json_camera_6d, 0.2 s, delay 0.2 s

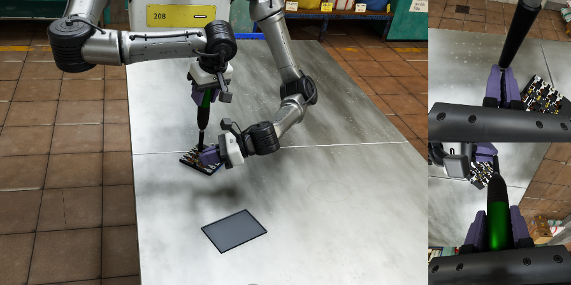R -26 -119 1143, -22 64 73, -85 24 -47, 31. L -26 43 1252, -94 30 15, -6 -59 81, 4. Base. Camera 867, 9 -81 -58
{"right": {"position": [-0.026, -0.119, 1.143], "rotation": [0.481, 0.726, -0.491, -0.847, 0.242, -0.473], "gripper": 0.031}, "left": {"position": [-0.026, 0.043, 1.252], "rotation": [-0.332, -0.750, -0.572, -0.061, -0.588, 0.807], "gripper": 0.004}, "base": [0.000, 0.000, 0.000]}

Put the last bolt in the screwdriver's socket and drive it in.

{"right": {"position": [-0.027, -0.116, 1.144], "rotation": [0.482, 0.726, -0.491, -0.848, 0.244, -0.471], "gripper": 0.000}, "left": {"position": [-0.026, 0.042, 1.251], "rotation": [-0.325, -0.752, -0.573, -0.062, -0.588, 0.807], "gripper": 0.000}, "base": [0.000, 0.000, 0.000]}
